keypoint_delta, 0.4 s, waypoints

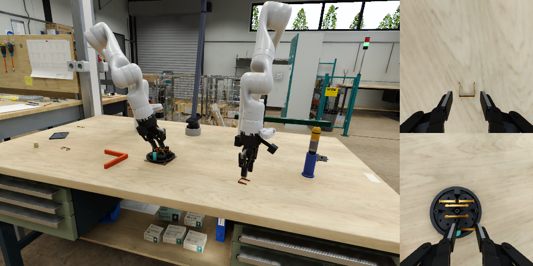R -173 323 885, 28 93 24, 87 -14 -48, 35. L 187 352 731, 0 100 0, -56 0 -83, 50. Camera 410, 1 29 96, 100 -3 0

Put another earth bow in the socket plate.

R500506500510500494492502502 L500500500
